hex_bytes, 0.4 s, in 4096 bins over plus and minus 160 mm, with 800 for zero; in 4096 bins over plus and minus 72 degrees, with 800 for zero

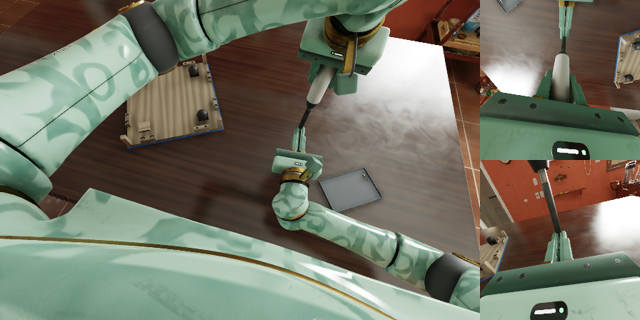R 158 467 309, 20 0 98, 98 1 -20, 3. L 162 296 322, 12 95 30, -93 0 38, 30. Base. Camera 1321, 0 90 44, 100 0 0

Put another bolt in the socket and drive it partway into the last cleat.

7FD8048077FE7FA800D22800800800800800800FFF800800800
